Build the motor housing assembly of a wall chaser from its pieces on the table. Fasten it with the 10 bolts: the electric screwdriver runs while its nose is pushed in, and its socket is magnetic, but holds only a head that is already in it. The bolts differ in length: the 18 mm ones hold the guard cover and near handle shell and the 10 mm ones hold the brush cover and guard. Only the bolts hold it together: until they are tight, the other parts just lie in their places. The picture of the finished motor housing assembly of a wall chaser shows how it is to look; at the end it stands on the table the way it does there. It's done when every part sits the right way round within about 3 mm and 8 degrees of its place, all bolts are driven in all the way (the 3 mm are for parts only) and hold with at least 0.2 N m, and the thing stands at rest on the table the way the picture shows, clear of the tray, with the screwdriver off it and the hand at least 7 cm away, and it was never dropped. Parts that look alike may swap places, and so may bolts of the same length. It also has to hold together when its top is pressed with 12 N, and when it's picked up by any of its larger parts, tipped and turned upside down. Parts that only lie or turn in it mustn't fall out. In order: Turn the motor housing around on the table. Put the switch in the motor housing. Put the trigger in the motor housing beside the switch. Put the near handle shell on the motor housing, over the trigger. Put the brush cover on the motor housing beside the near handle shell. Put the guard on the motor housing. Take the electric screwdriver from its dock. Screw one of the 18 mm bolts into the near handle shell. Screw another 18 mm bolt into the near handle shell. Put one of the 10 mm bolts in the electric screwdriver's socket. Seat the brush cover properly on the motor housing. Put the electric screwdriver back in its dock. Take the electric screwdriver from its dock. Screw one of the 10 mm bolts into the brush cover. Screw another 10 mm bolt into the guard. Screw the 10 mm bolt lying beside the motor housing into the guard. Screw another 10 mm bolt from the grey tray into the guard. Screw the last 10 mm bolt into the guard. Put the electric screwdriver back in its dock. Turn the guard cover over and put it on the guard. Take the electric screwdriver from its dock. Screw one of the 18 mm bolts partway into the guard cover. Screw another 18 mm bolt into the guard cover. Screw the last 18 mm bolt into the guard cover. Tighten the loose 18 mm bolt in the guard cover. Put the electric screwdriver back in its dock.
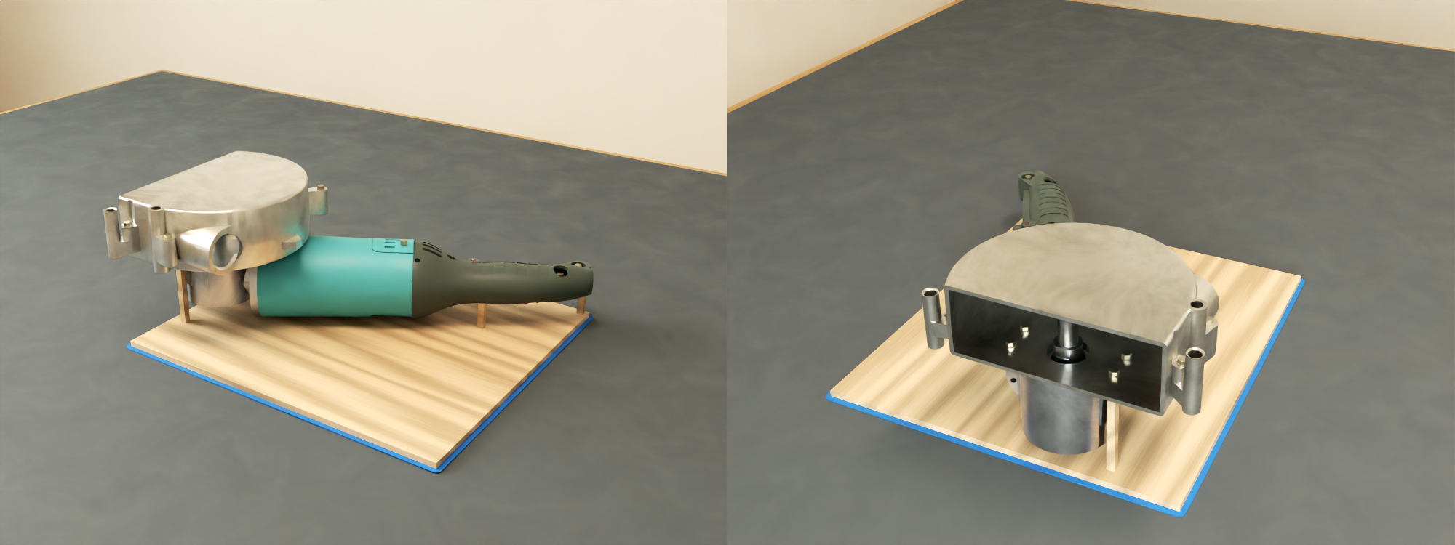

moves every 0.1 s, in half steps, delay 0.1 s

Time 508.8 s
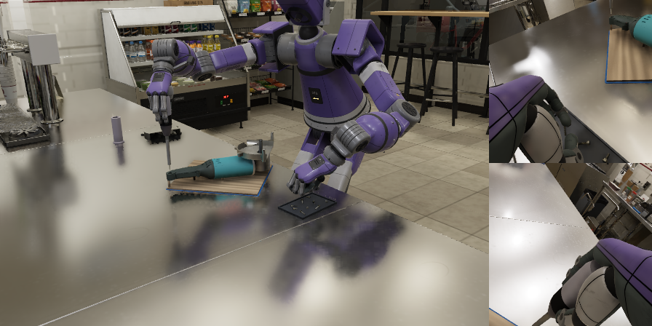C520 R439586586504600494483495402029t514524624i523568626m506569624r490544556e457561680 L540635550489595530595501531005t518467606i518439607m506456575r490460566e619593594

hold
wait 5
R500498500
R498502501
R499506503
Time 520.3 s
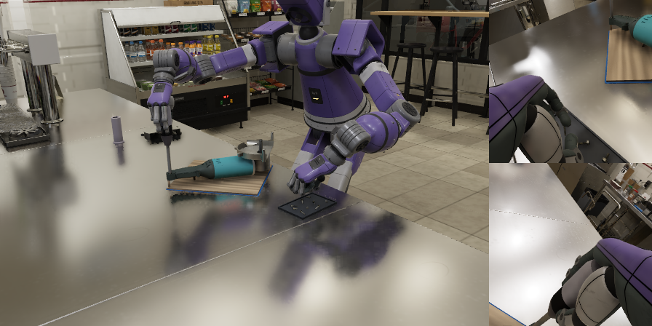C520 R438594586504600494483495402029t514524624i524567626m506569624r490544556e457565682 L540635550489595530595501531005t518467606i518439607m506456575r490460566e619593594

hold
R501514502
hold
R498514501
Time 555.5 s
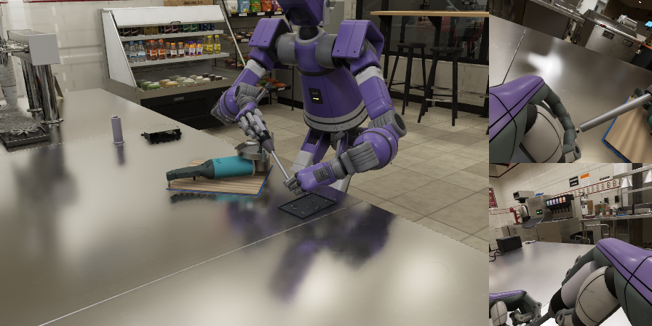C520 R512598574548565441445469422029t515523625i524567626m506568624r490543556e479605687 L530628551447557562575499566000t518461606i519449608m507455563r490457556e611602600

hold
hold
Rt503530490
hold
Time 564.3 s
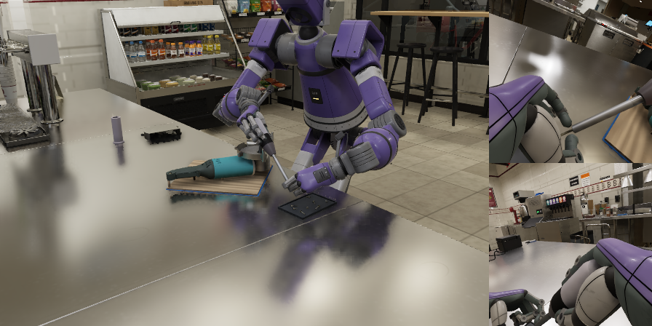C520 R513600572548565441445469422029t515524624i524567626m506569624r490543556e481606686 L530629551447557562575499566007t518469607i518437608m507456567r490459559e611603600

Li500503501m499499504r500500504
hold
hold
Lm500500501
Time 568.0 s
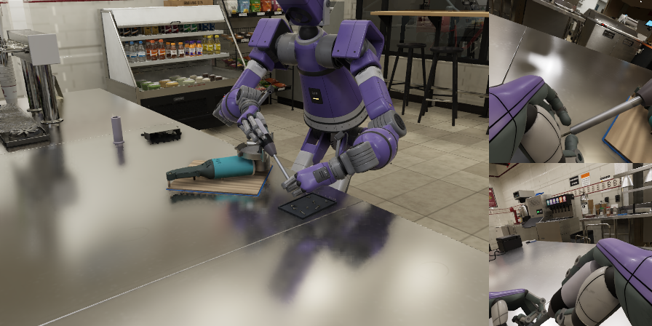C520 R513600572548565441445469422029t515524624i524567626m506569624r490543556e481606686 L530629551447558562575499566007t518468606i518437608m506456574r490460566e611603600

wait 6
Rt503530490
hold
hold
hold
hold
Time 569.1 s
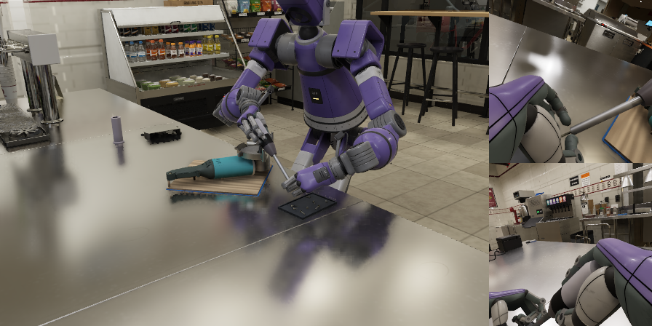C520 R513600572548565441445469422029t514524624i524567626m506569624r490543556e481606686 L530629551447558562575499566007t518468606i518437608m506456574r490460566e611603600

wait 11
R497494503 L503498497
R491486510t505530490 L505496492
R487470516 L510492488
R487448517 L515488482
R476436517503498503500e461460493 L522488479497500499500i500502499
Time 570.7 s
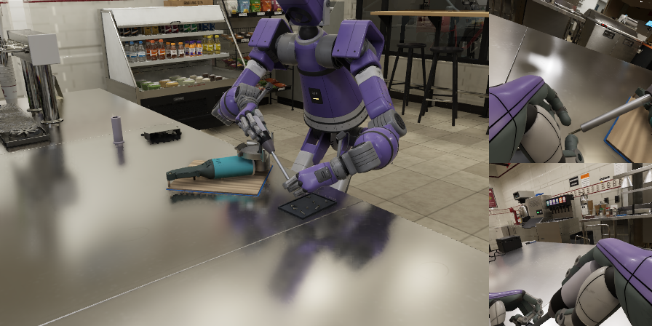C520 R512597573548565441445469422029t515524624i524567626m506569624r490543556e479605686 L531628550447557562575499566007t518468606i518437608m506456574r490460566e611602599

R456434514508494510500 L530490476493502494500t500496498i500505497m500500499r500500499
R433450514515492518500 L530494483488502490500t501491496i502509496m500500497r500500497
R413468517521490522500 L528500494480504486500t501490495i502510495
R399482522522488524500 L525504504477504483500t499503502i499497502m500500502r500500502
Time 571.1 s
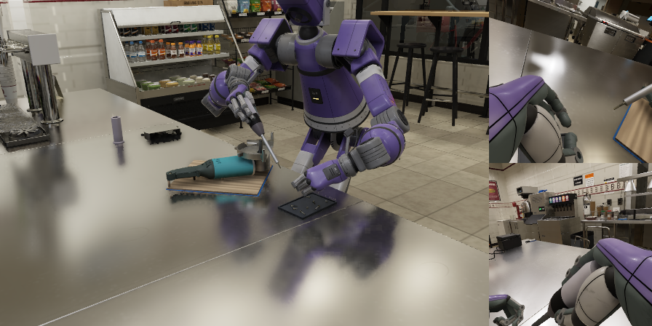C520 R503585577545572446450470419029t516524624i524567626m506569624r490543556e469594685 L537626545450563559576499565000t518464605i519442606m506457572r490460564e613598597

R400488524522488524500t503530490 L522508507477504483500m500500502r500500503
R402490523522488524500 L520510508477504483500t499507503m500500502
R401490521522488526500 L520510508477504483500m500500501
R406490522522490526500m501489496 L516506509477504483500
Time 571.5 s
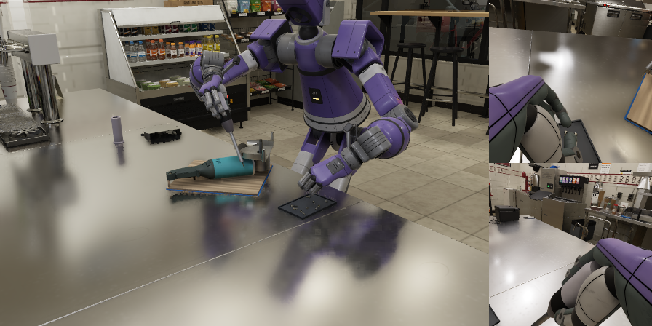C520 R480583582534587463463476410029t515524624i524567626m506569624r490543556e459579689 L542628546461578548578501563003t517466606i518439607m506457573r490460566e620598598

R404490522522490526500 L518506508477504483500
R406492522522488524500 L517506506479504482500
R403494521522488526500 L517508505479504484500
R411498518522490524500 L515512505483504487500
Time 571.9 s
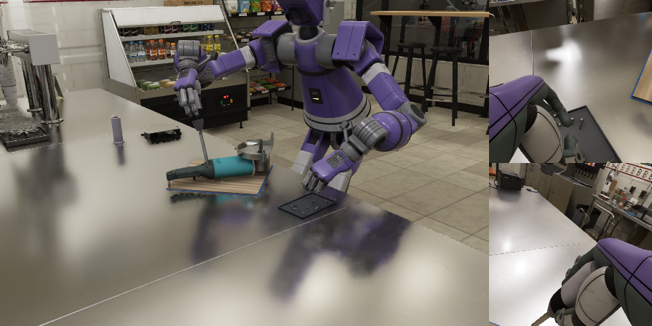C520 R459582587519596481475486404029t515524624i524567626m507569624r490543556e455569688 L546630547473590535580501560005t517467606i518439608m506457574r490460566e627596600

R421502516519490523500e496462489 L511516507488504490500
R445508512513492517500 L506518504492502495500e510498503
R477516506 L501518502
R498512501 L500514500
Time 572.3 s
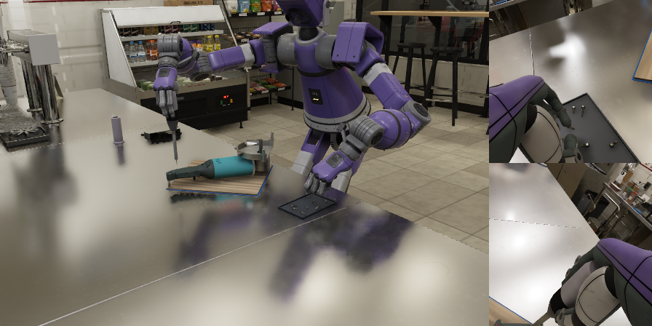C520 R442583591505600495484496401029t515524624i524567626m507569624r490543556e454561686 L549634547481595526581500559005t517467606i518439608m506457574r490460566e630596601

R503510501
R500500500
hold
R500498500
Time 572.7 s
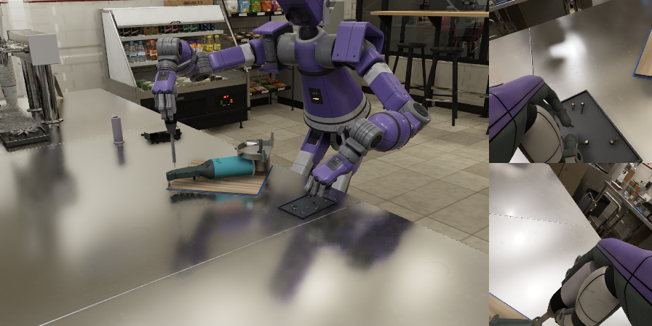C520 R441586591504600495484496401029t515524624i524567626m507569625r490543556e455562687 L549636547481595525581501558005t517467606i518439608m506457574r490460566e630596601

hold
hold
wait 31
Rm499488496
hold
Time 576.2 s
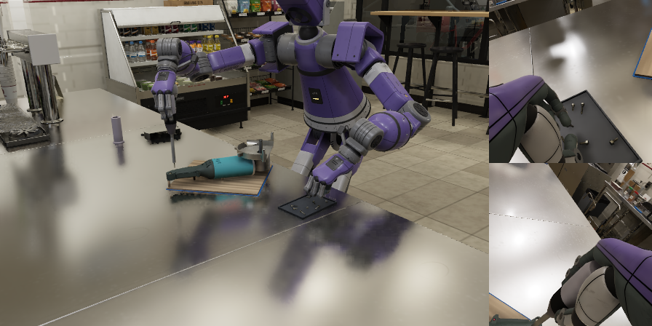C520 R441586591504600495484496401029t515524624i524567626m507569625r490543556e455563687 L549636547481595525581501558005t517467606i518439608m506457574r490460566e630596601

Rt503530489
hold
hold
hold
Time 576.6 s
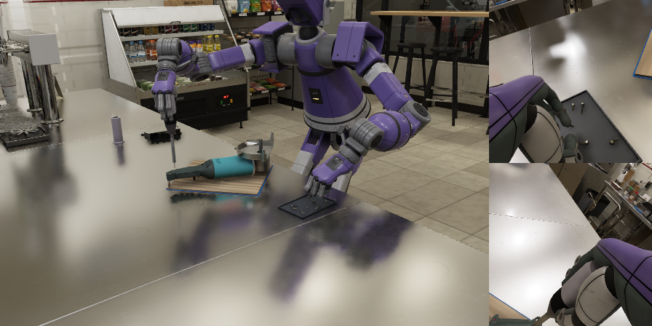C520 R441586591504600495484496401029t515524624i524567626m506569625r490543556e455563687 L549636547481595525581501558005t517467606i518439608m506457574r490460566e630596601

Rm500488495
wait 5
Rt503530490
hold
hold
R500500500
R500504500
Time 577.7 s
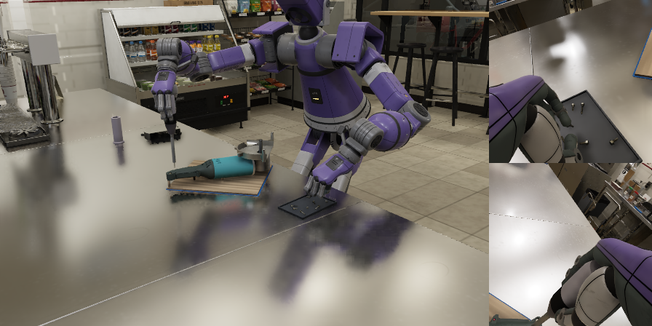C520 R441586591504600495484496401029t515524624i524567626m506569625r490543556e455563687 L549636547481595525581501558005t517467606i518439608m506457574r490460566e630596601

R500506500
R500506500
R500504500
R500504500
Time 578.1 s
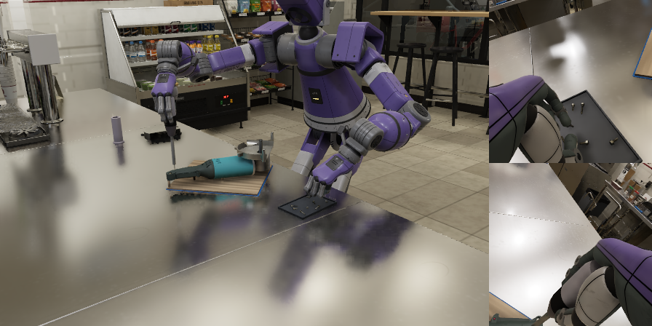C520 R441588591504600495484496401029t515524624i524567626m506569625r490543556e455564687 L549636547481595525581501558005t517467606i518439608m506457574r490460566e630596601

hold
R500500500
hold
hold
hold
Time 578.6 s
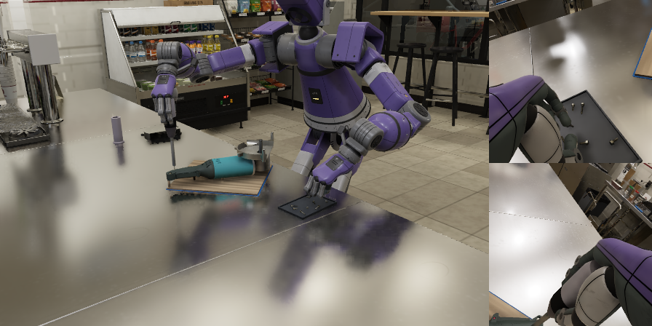C520 R441588591504600495484496401029t515524624i524567626m506569625r490543556e455564687 L549636547481595525581501558005t517467606i518439608m506457574r490460566e630596601

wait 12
R501496502
hold
hold
R501498502
R498500501
hold
R500500500
R502500499
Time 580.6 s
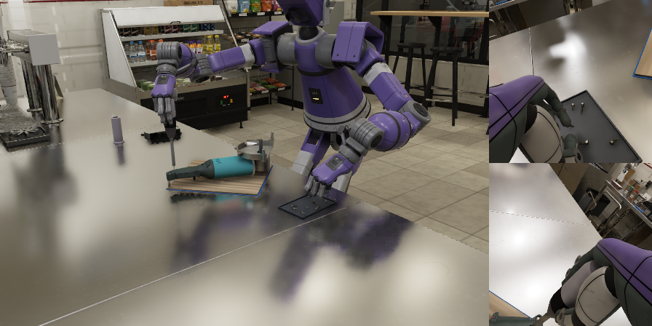C520 R441589591504600495484496401029t515524624i524567626m506569625r490543556e455564687 L549636547481595525581501558005t517467606i518439608m506457574r490460566e630596601

R500500500
R501500502
R501502502
R502504499
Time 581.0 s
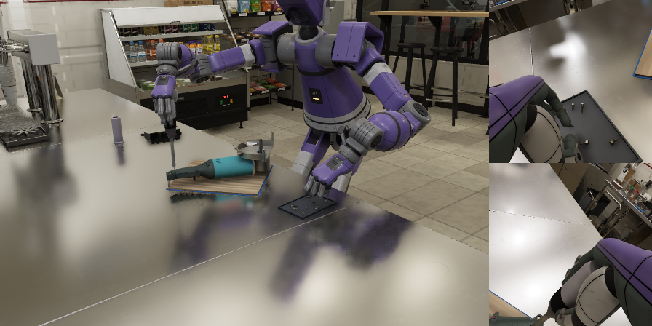C520 R441589592504600495484496401029t515524624i524567626m506569625r490543556e455564687 L549636547481595525581501558005t517467606i518439608m506457574r490460566e630596601

R502506499
R500504500
R500504500t502530490
R500504500
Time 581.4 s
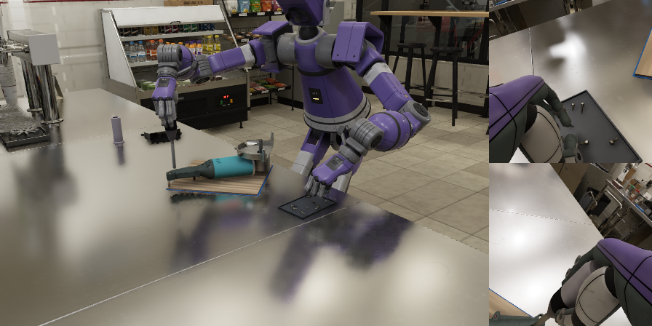C520 R441591591504600495484496401029t515524624i524567626m506569625r490543556e455565687 L549636547481595525581501558005t517467606i518439608m506457574r490460566e630596601

hold
Rt503530490
hold
hold
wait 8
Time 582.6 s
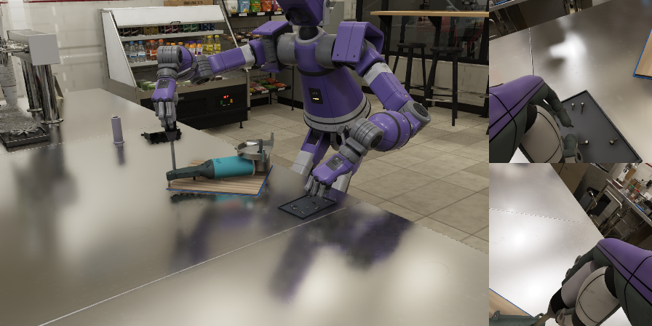C520 R441592591504600495484496401029t515524624i524567626m506569625r490543556e455566687 L549636547481595525581501558005t517467606i518439608m506457574r490460566e630596601

hold
Rt504530490
hold
hold
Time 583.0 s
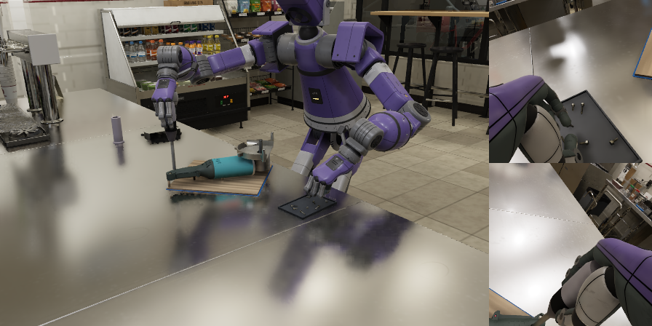C520 R441592591504600495484496401029t515524624i524567626m506569625r490543556e455566687 L549636547481595525581501558005t517467606i518439608m506457574r490460566e630596601

hold
hold
hold
hold
Rt503530490
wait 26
R500498500
R500502500i498484495
R500508500
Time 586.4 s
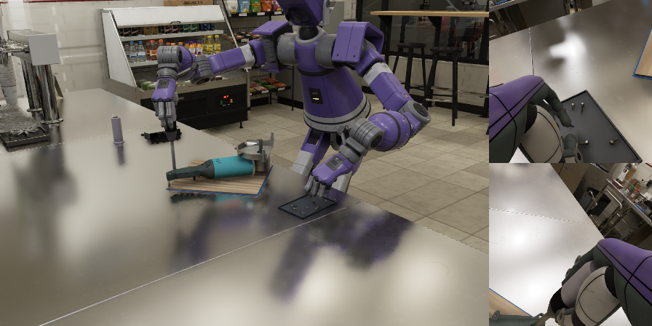C520 R441592591504600495484496401029t515524624i524567626m506569625r490543556e455566687 L549636547481595525581501558005t517467606i518439608m506457574r490460566e630596601

R500512500
R501516502i497484495m499487495
hold
R498512501
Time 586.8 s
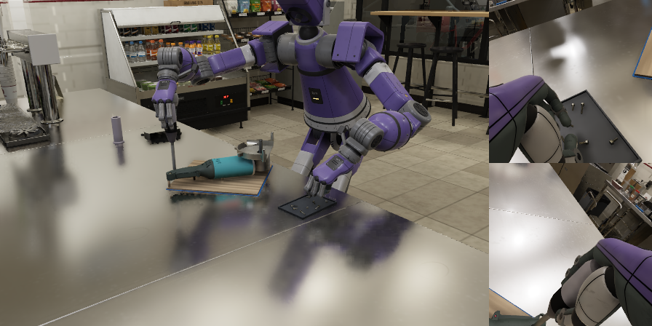C520 R441593591504600494484495401029t515524624i524567626m506569624r490543556e455566688 L549635548481595525581501558005t517467606i518439608m506457574r490460566e630596601

R498512501
R500514500 L500500500
hold
R501514502t502529490
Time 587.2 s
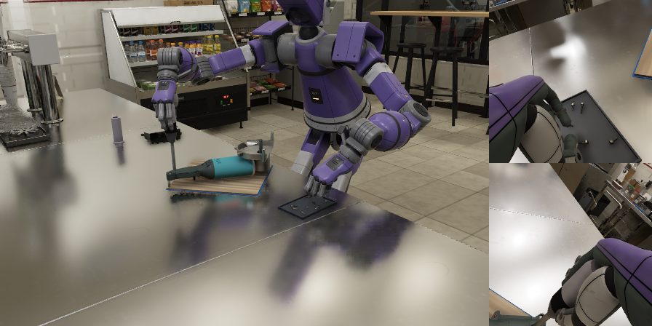C520 R441593591504600494484495401029t515524624i524568626m506569624r490543556e455567688 L549635548481595525581501558005t517467606i518439608m506457574r490460566e630596601

R499514503
hold
R498514501
R498516501
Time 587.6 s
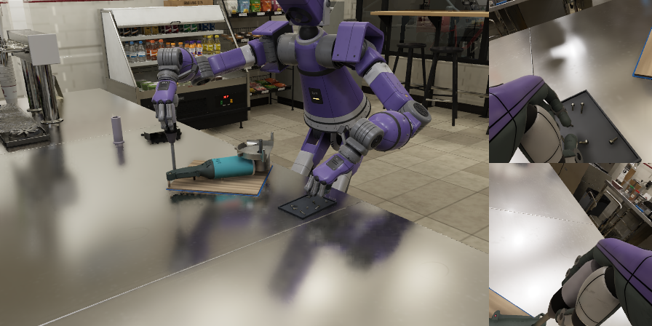C520 R441593591504600494484495401029t515524624i524568626m506569624r490543556e455567688 L549635548481595525581501558005t517467606i518439608m506457574r490460566e630596601

hold
R501514502503502501500
R501516502
hold
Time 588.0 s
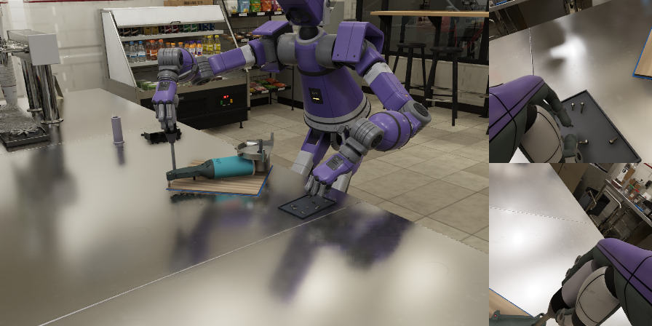C520 R441593591504600495483495402029t515524624i524568626m506569624r490543556e455567688 L549635548481595525581501558005t517467606i518439608m506457574r490460566e630596601

hold
hold
hold
R499516503
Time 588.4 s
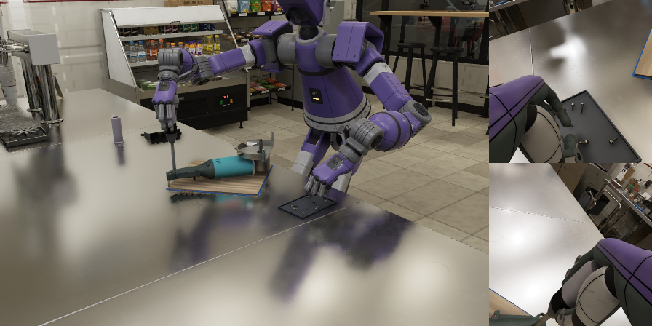C520 R441594591503600495483495402029t515524624i524568626m506569624r490543556e455567688 L549635548481595525581501558005t517467606i518439608m506457574r490460566e630596601

hold
hold
hold
R498516501
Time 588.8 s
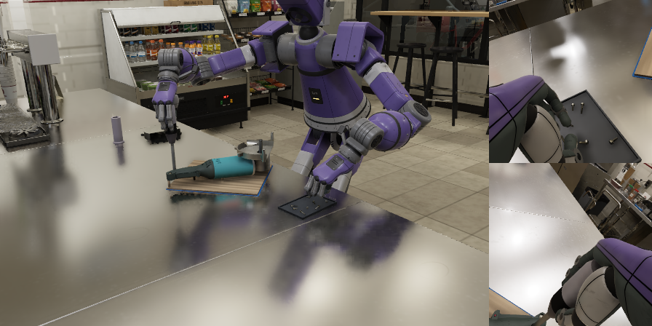C520 R441594591503600495483495402029t515524624i524568626m506569624r490543556e455567688 L549635548481595525581501558005t517467606i518439608m506457574r490460566e630596601

hold
hold
R501516502
hold
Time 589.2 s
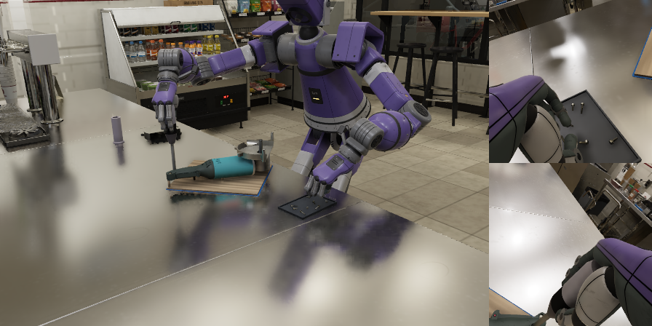C520 R441594591504600495483495402029t515524624i524568626m506569624r490543556e455567688 L549635548481595525581501558005t517467606i518439608m506457574r490460566e630596601

R499516503
hold
hold
hold
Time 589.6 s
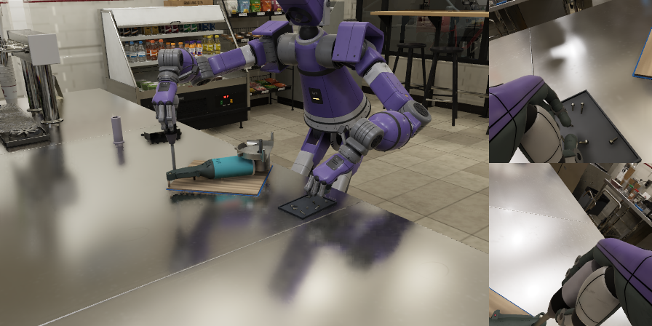C520 R441594591503600495483495402029t515524624i524568626m506569624r490543556e455567688 L549635548481595525581501558005t517467606i518439608m506457574r490460566e630596601

hold
R498516501
hold
R501516502
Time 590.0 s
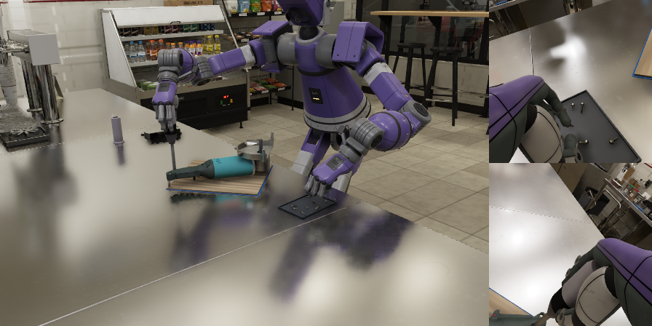C520 R441594591503600495483495402029t515524624i524568626m506569624r490543556e455567688 L549635548481595525581501558005t517467606i518439608m506457574r490460566e630596601

hold
hold
hold
R498516501
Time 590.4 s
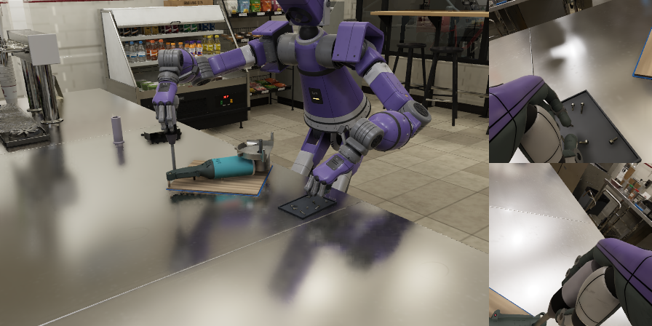C520 R441594591503600495483495402029t515524624i524568626m506569624r490543556e455567688 L549635548481595525581501558005t517467606i518439608m506457574r490460566e630596601

hold
R499516503
hold
hold
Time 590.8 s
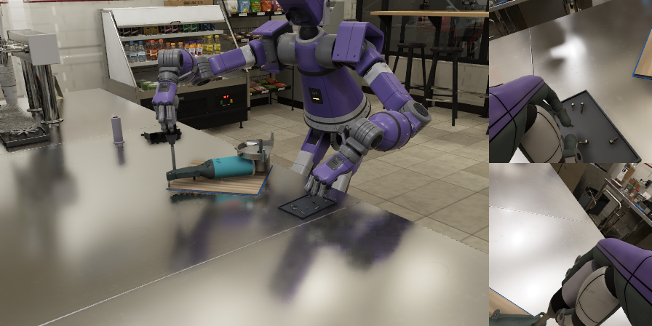C520 R441594591503600495483495402029t515524624i524568626m506569624r490543556e455567688 L549635548481595525581501558005t517467606i518439608m506457574r490460566e630596601

hold
hold
R500516500
hold
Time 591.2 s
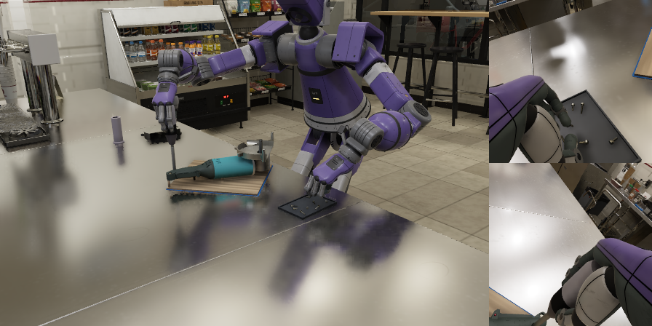C520 R441595591503600495483495402029t515524624i524568626m506569624r490543556e455567688 L549635548481595525581501558005t517467606i518439608m506457574r490460566e630596601

R499516503
R499516503502502499500
hold
Ri497483495
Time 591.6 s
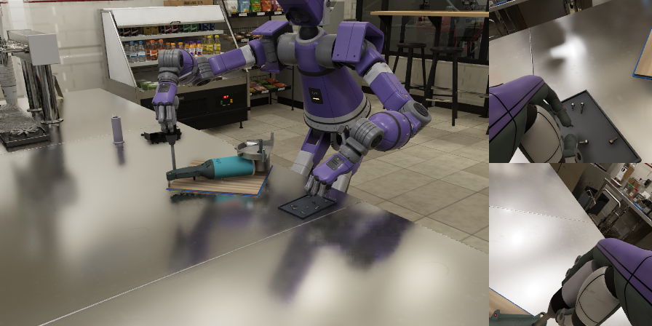C520 R441595591504600495482495402029t515524624i524568626m506569624r490543556e455567688 L549635548481595525581501558005t517467606i518439608m506457574r490460566e630596601

hold
Rt508529490i497485495
R497500499500500500500t510530491m500486495
hold
